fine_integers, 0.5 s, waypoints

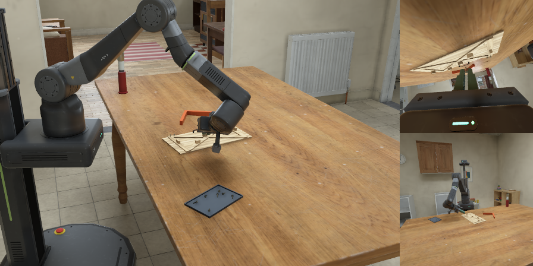R 564 -29 834, -23 80 -55, -97 -17 17, 6. Base. Camera 490 -1420 1420, 3 92 -39, 100 -3 0
56418,-2943,83373,-17671,16323,11092,617,0,0,0

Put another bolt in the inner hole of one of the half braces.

56722,4770,82405,-17197,12642,12030,7,9,-8,-1
